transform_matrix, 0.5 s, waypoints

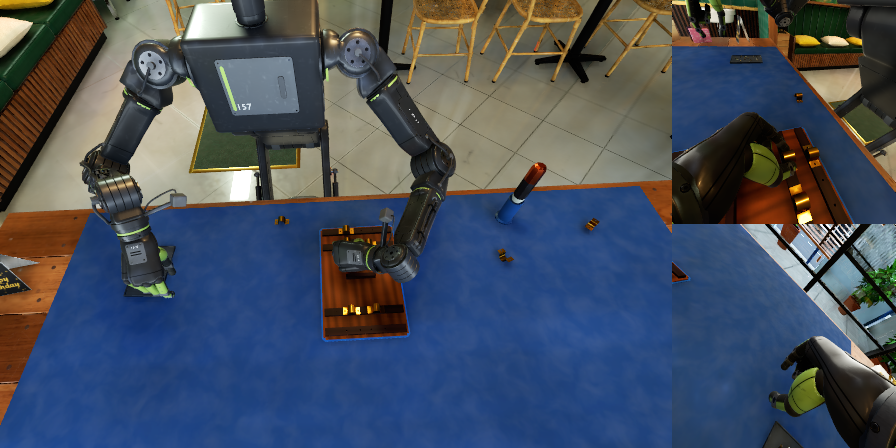R 464 -220 132, 0 0 -100, 98 18 0, 23, tips 16 20 124, 15 74 126, 7 43 74, -10 40 66, -21 39 59. L 333 184 39, -64 1 -77, -1 100 2, 7, tips 15 -31 124, 16 -61 125, 7 -45 65, -10 -42 59, -22 -41 53. Base. Camera 769 155 824, -53 0 -85, 4 100 -2
right matrix: -0.176 0.984 -0.002 0.464 0.984 0.176 0.003 -0.220 0.003 -0.002 -1.000 0.132; gripper: 0.023; thumb: 0.016 0.020 0.124; index: 0.015 0.074 0.126; middle: 0.007 0.043 0.074; ring: -0.010 0.040 0.066; little: -0.021 0.039 0.059
left matrix: -0.770 -0.013 -0.638 0.333 -0.025 1.000 0.009 0.184 0.637 0.023 -0.770 0.039; gripper: 0.007; thumb: 0.015 -0.031 0.124; index: 0.016 -0.061 0.125; middle: 0.007 -0.045 0.065; ring: -0.010 -0.042 0.059; little: -0.022 -0.041 0.053
base: 0.000 0.000 0.000

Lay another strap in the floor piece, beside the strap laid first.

right matrix: -0.176 0.984 -0.002 0.464 0.984 0.176 0.003 -0.220 0.003 -0.001 -1.000 0.132; index: 0.015 0.073 0.126; middle: 0.007 0.043 0.075
left matrix: -0.770 -0.013 -0.638 0.334 -0.026 1.000 0.010 0.183 0.638 0.024 -0.770 0.037; gripper: 0.000; thumb: 0.016 -0.037 0.123; index: 0.016 -0.056 0.124; middle: 0.007 -0.044 0.065; ring: -0.011 -0.042 0.058; little: -0.021 -0.040 0.054
